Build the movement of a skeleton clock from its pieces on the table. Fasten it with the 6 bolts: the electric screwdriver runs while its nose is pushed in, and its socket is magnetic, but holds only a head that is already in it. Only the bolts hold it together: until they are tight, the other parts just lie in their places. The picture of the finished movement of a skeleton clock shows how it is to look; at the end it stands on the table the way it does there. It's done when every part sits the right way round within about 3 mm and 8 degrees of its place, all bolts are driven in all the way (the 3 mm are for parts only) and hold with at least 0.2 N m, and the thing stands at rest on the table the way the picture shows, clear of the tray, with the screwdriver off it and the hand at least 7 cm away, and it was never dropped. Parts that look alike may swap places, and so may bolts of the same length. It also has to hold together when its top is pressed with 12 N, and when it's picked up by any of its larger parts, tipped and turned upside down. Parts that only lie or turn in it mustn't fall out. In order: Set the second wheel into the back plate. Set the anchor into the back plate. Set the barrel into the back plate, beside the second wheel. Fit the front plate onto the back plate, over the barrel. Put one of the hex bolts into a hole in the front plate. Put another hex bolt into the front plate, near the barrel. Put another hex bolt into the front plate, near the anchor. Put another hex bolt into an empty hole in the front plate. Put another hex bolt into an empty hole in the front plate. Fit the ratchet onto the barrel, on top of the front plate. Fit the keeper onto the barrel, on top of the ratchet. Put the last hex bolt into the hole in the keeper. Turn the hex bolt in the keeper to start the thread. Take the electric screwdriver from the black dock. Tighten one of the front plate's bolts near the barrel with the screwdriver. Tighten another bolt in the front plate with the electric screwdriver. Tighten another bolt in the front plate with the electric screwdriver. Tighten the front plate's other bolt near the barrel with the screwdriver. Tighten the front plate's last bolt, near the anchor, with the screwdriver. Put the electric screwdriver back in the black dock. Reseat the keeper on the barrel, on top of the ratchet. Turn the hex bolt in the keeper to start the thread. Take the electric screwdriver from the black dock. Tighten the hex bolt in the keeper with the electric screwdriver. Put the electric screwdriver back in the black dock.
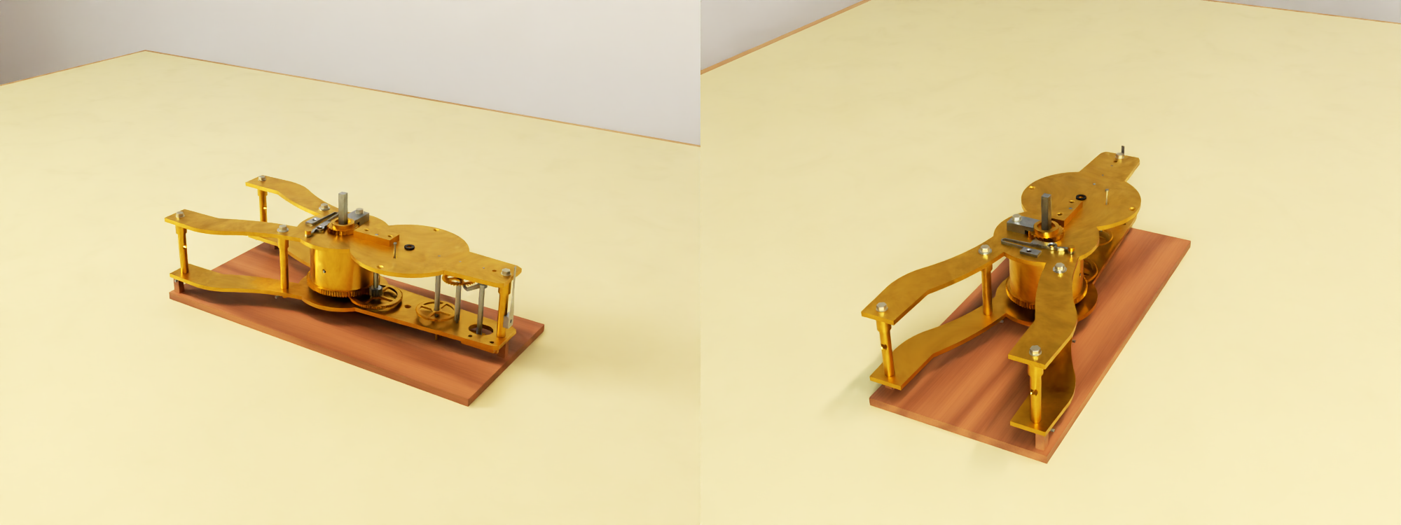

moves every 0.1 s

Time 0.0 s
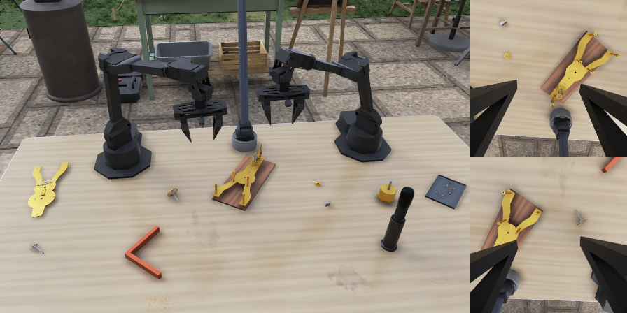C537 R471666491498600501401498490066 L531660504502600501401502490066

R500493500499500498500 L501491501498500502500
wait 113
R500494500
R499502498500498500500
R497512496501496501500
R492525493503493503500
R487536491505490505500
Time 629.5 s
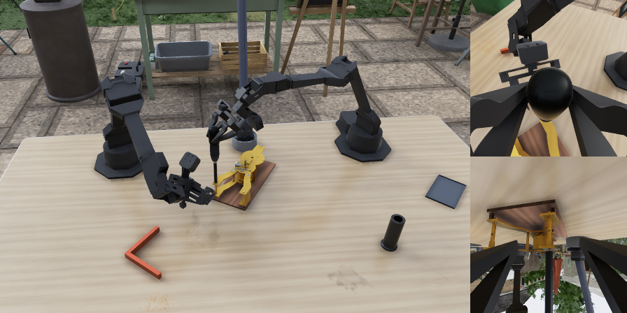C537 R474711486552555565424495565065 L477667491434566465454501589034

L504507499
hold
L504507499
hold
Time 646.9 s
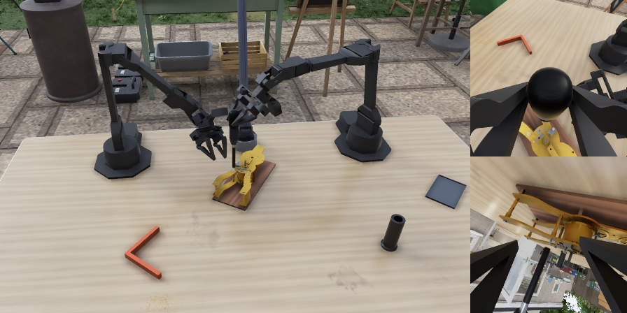C537 R485704519550553432559536572065 L492663507432566467458502591034

L502475502
L503475502
hold
L503474502
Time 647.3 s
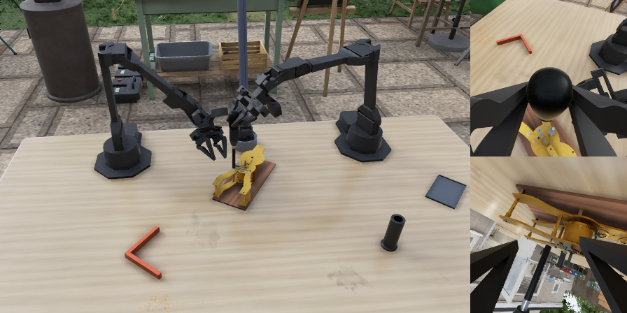C537 R485704519550553432559536572065 L492664507432566467458502591034

hold
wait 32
L502472501
L502474501
hold
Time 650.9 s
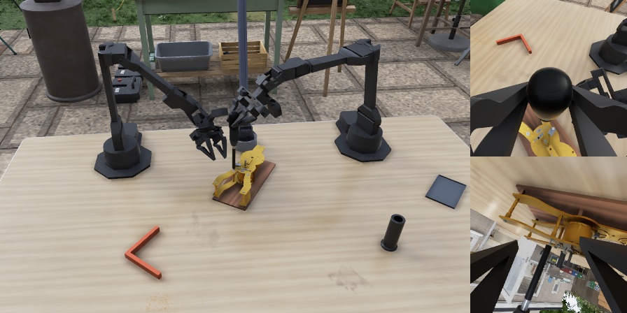C537 R485704519550554432559536572065 L492664507432566467458502591034

L502475502
L502475502
L502475502
hold
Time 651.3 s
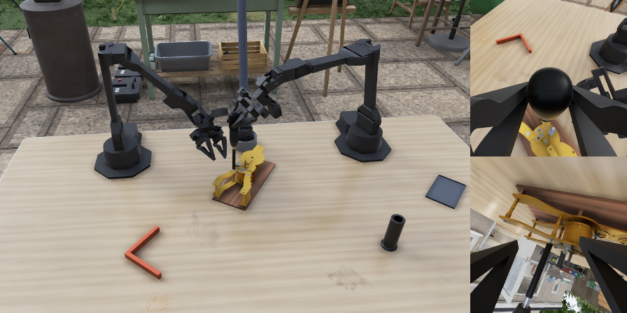C537 R485704519550554432559536572065 L492665507432566467458502591034

L502474502
hold
hold
hold
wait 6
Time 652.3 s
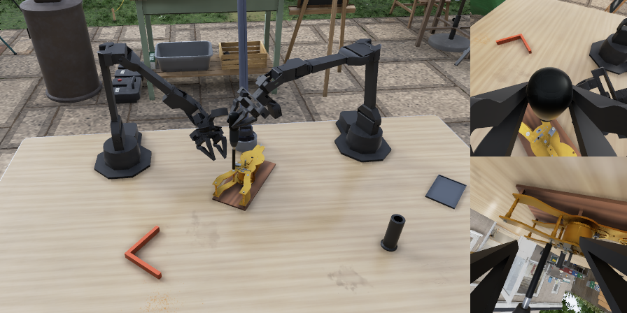C537 R485704519550554432559536572065 L492665507432565467458502591034

hold
hold
hold
hold
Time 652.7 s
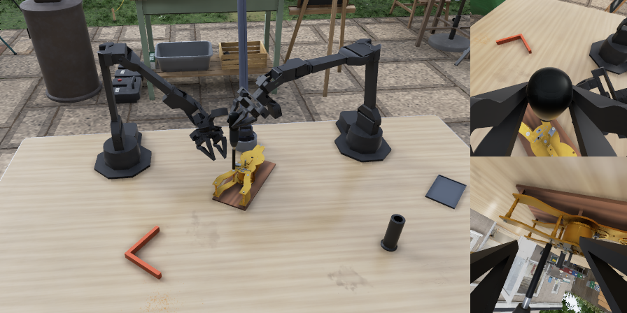C537 R485704519550554432559536572065 L492665507432565467458502591034

hold
hold
hold
hold
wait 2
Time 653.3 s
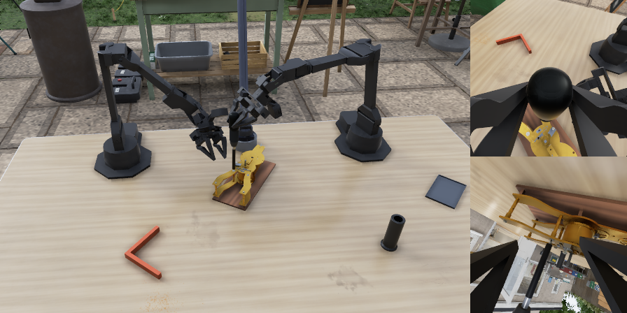C537 R485704519550554432559536572065 L492665507432565467458502591034

hold
hold
hold
hold
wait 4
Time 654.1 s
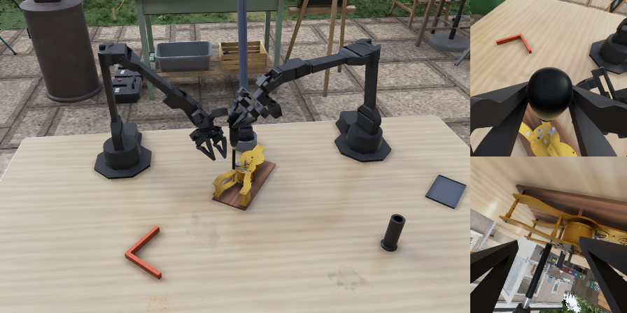C537 R485704519550554432559536572065 L492665507432565467458502591034

hold
L502482501498500504500
L501492501500500501500
L501499501500500500500
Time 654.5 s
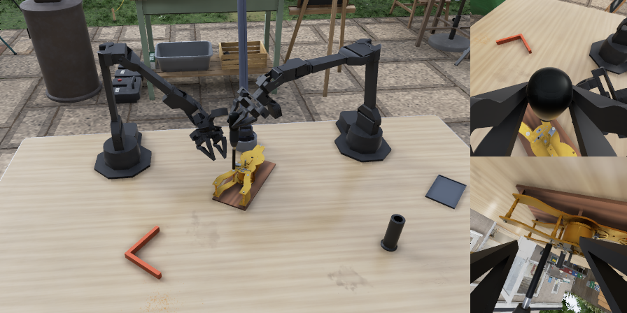C537 R485704519550554432559536572065 L492665507432566467458502591034

L502503501501500499500
L502506501501500498500
L503507501502500498500
L503508501
hold
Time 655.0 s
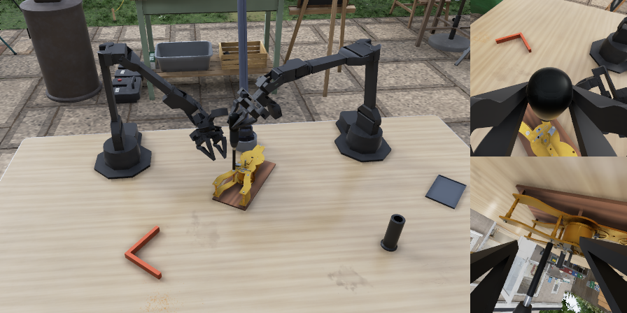C537 R485704519550554432559536572065 L492666507432566468458501591034

L503508502
hold
hold
hold
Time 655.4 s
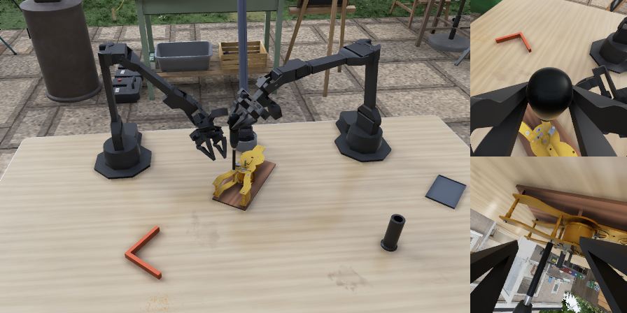C537 R485704519550554432559536572065 L493666507432566468458501591034

hold
hold
hold
hold
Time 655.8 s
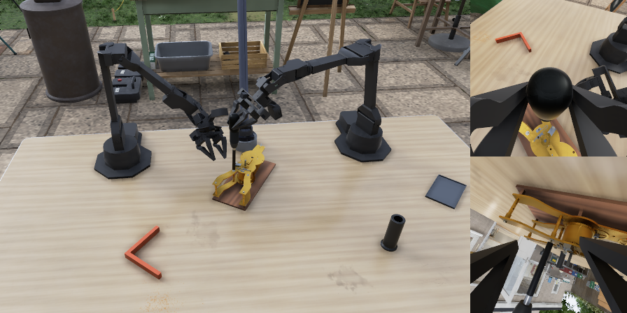C537 R485704519550554432559536572065 L493666507432566468458501591034

hold
hold
hold
hold
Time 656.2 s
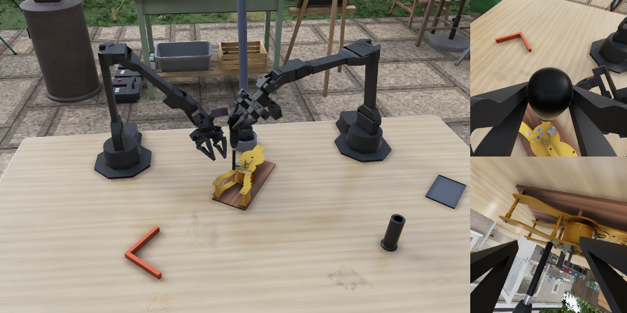C537 R485704519550554432559536572065 L493666507432566468458501591034

hold
hold
hold
hold
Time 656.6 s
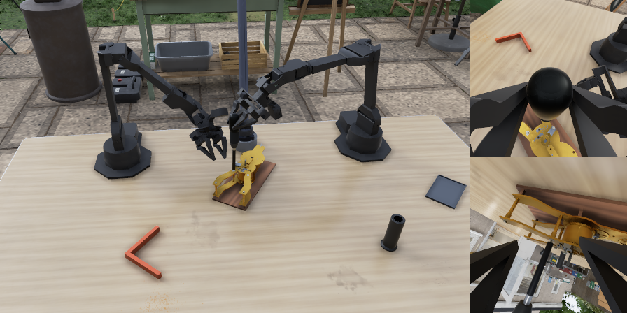C537 R485704519550554432559536572065 L493666507432566468458501591034

hold
hold
hold
hold
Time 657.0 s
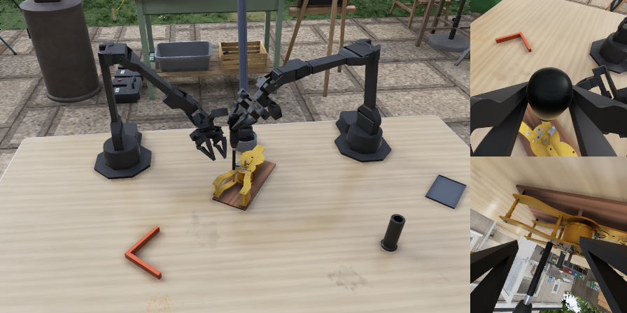C537 R485704519550554432559536572065 L493666507432566468458501591034

hold
hold
hold
hold
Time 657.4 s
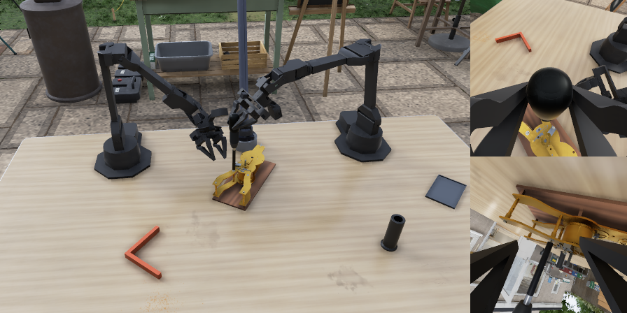C537 R485704519550554432559536572065 L493666507432566468458501591034

hold
hold
hold
hold
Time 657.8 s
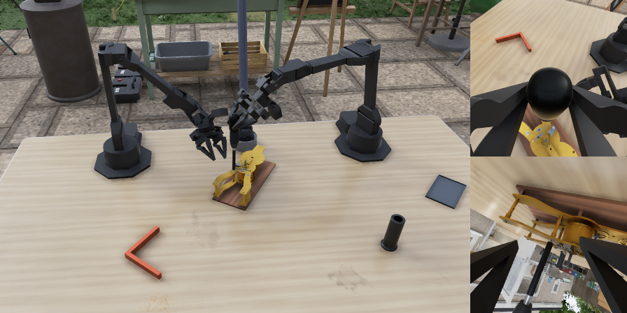C537 R485704519550554432559536572065 L493666507432566468458501591034

hold
hold
hold
hold
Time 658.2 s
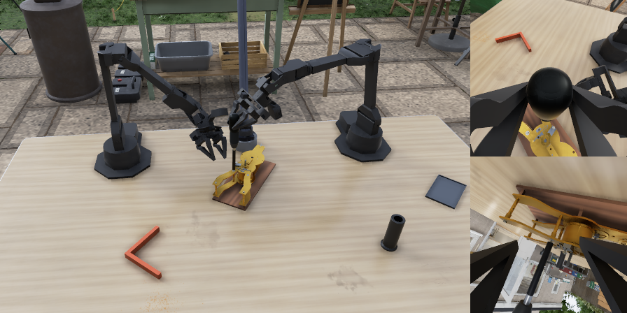C537 R485704519550554432559536572065 L493666507432566468458501591034

L502507504
hold
hold
L502508504
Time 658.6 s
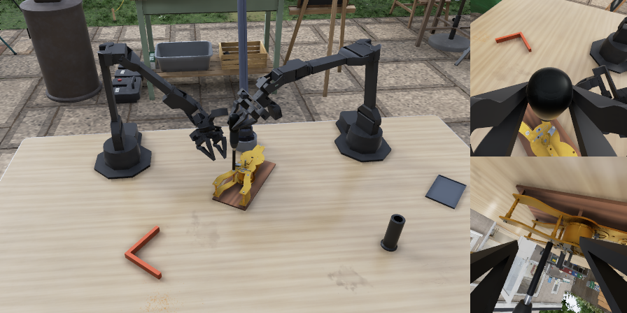C537 R485704519550554432559536572065 L493666507432566468458501591034

hold
L501508504
hold
hold
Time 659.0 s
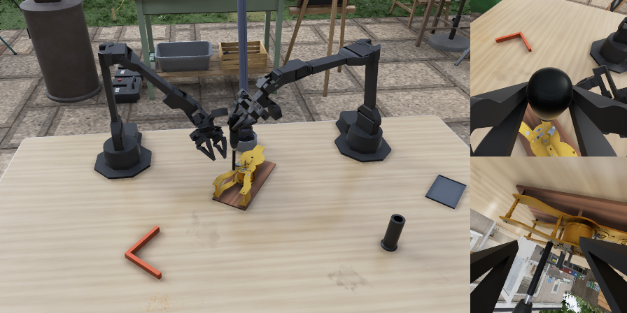C537 R485704519550554432559536572065 L493666507432566468458501591034

L501508504
hold
hold
L502509504
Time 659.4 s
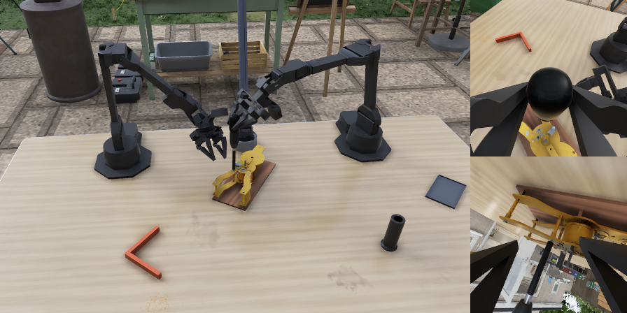C537 R485704519550554432559536572065 L493666507432566468458501591034

hold
hold
hold
L502509504
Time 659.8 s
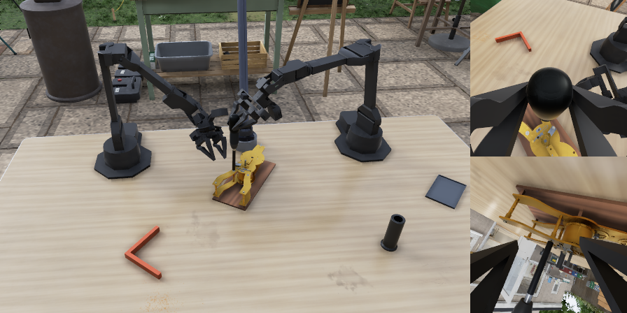C537 R485704519550554432559536572065 L493667507432566468458501591034

hold
hold
hold
hold
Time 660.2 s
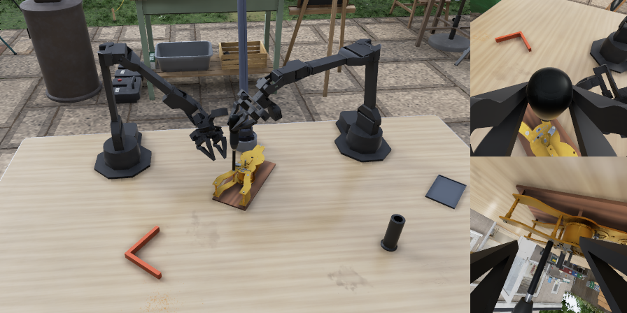C537 R485704519550554432559536572065 L493667507432566468458501591034

hold
L502509503
hold
hold
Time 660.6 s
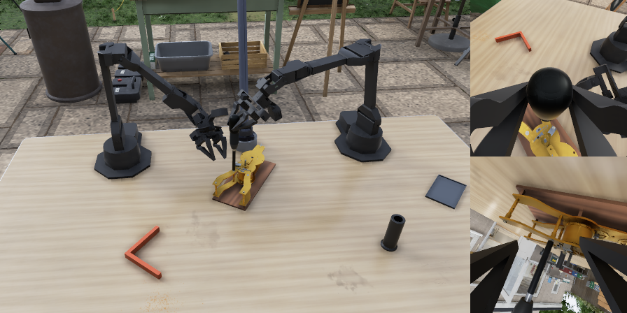C537 R485704519550554432559536572065 L493667507432566468458501591034

L502509503
hold
L502509504
L502510503
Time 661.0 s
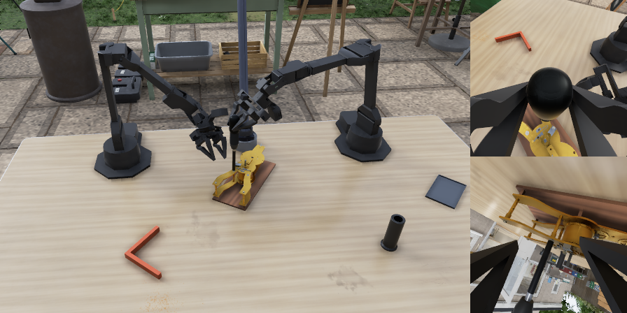C537 R485704519550554432559536572065 L493667507432566468458501591034

hold
hold
hold
hold
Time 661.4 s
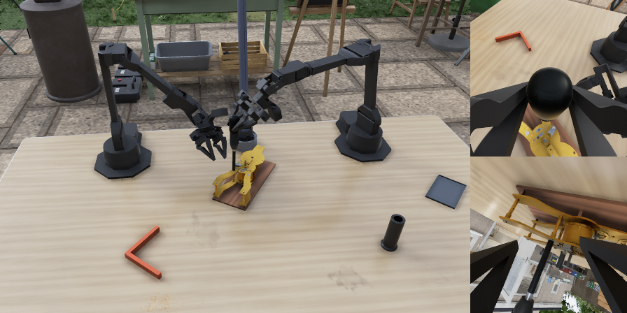C537 R485704519550554432559536572065 L493668507432566468458501591034

L502510504
L502510504501500497500
hold
hold
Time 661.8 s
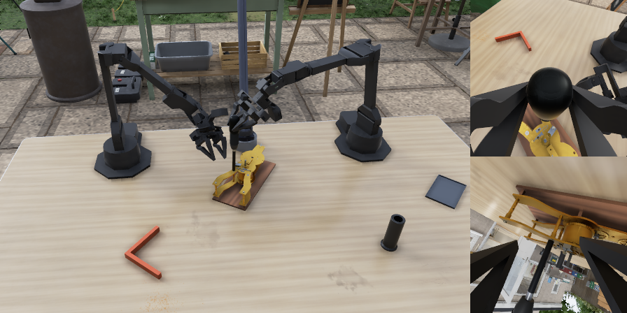C537 R485704519550554432559536572065 L493668507432566467458501591034

L502510503
L502510503502500497500
hold
hold
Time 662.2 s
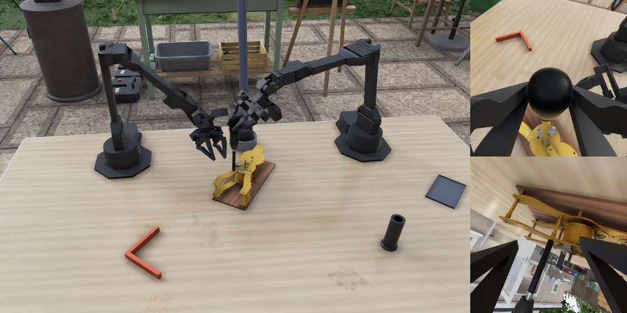C537 R485704519550554432559536572065 L493668507432566467457501590034

hold
hold
hold
hold
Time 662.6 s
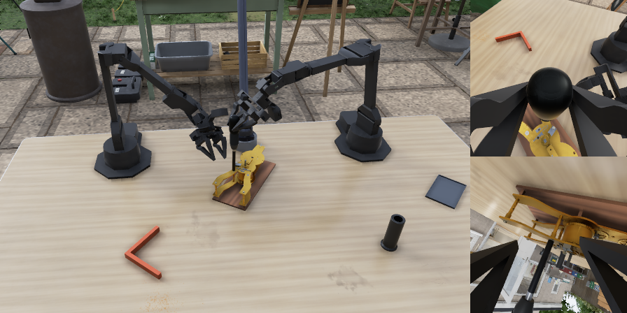C537 R485704519550554432559536572065 L493668507432566467457501590034

hold
hold
hold
hold
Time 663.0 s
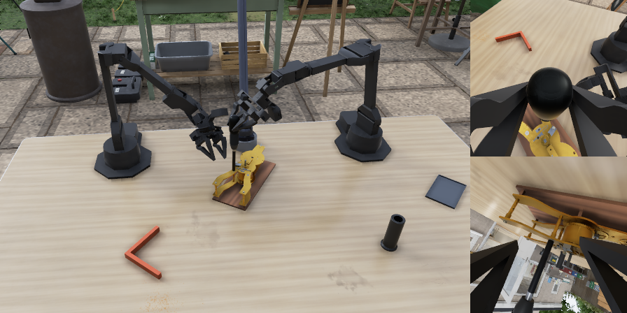C537 R485704519550554432559536572065 L493668507432566467457501590034

hold
hold
hold
hold
